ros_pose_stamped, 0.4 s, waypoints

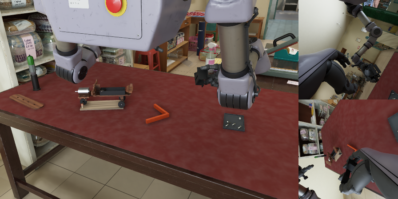R 479 -75 1041, -49 87 5, 52 33 -79, 63, tips 14 9 124, 25 91 125, 5 83 124, -12 43 56, -28 40 50. L 483 89 1141, 31 -74 -59, 30 67 -68, 60, tips 15 -9 124, 24 -85 125, 5 -85 125, -11 -40 66, -27 -38 59. Base. Camera -502 -326 1391, 81 40 -43, 44 -90 -1
right_pose: {position: {x: 0.4793, y: -0.0755, z: 1.0406}, orientation: {x: -0.575, y: -0.382, z: -0.053, w: 0.722}}
right_gripper: {position: 0.0634}
right_thumb: {thumb_x: 0.0141, thumb_y: 0.0088, thumb_z: 0.1237}
right_index: {index_x: 0.0245, index_y: 0.0910, index_z: 0.1250}
right_middle: {middle_x: 0.0050, middle_y: 0.0835, middle_z: 0.1244}
right_ring: {ring_x: -0.0118, ring_y: 0.0433, ring_z: 0.0556}
right_little: {little_x: -0.0278, little_y: 0.0402, little_z: 0.0505}
left_pose: {position: {x: 0.4828, y: 0.0889, z: 1.1410}, orientation: {x: 0.073, y: 0.889, z: -0.400, w: 0.209}}
left_gripper: {position: 0.0603}
left_thumb: {thumb_x: 0.0154, thumb_y: -0.0093, thumb_z: 0.1242}
left_index: {index_x: 0.0239, index_y: -0.0846, index_z: 0.1252}
left_middle: {middle_x: 0.0050, middle_y: -0.0846, middle_z: 0.1250}
left_ring: {ring_x: -0.0113, ring_y: -0.0400, ring_z: 0.0657}
left_little: {little_x: -0.0271, little_y: -0.0378, little_z: 0.0592}
base: {forward: 0.0000, left: 0.0000, turn_left: 0.000}

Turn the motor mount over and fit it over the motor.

right_pose: {position: {x: 0.5079, y: 0.0050, z: 1.0931}, orientation: {x: -0.475, y: -0.269, z: -0.063, w: 0.835}}
right_gripper: {position: 0.0482}
right_thumb: {thumb_x: 0.0161, thumb_y: 0.0297, thumb_z: 0.1218}
right_index: {index_x: 0.0236, index_y: 0.0772, index_z: 0.1256}
right_middle: {middle_x: 0.0050, middle_y: 0.0777, middle_z: 0.1235}
right_ring: {ring_x: -0.0116, ring_y: 0.0434, ring_z: 0.0556}
right_little: {little_x: -0.0275, little_y: 0.0399, little_z: 0.0506}
left_pose: {position: {x: 0.4830, y: 0.0885, z: 1.1408}, orientation: {x: 0.077, y: 0.888, z: -0.400, w: 0.211}}
left_gripper: {position: 0.0602}
left_thumb: {thumb_x: 0.0154, thumb_y: -0.0089, thumb_z: 0.1239}
left_index: {index_x: 0.0242, index_y: -0.0848, index_z: 0.1253}
left_middle: {middle_x: 0.0050, middle_y: -0.0856, middle_z: 0.1251}
left_ring: {ring_x: -0.0114, ring_y: -0.0399, ring_z: 0.0652}
left_little: {little_x: -0.0271, little_y: -0.0378, little_z: 0.0593}
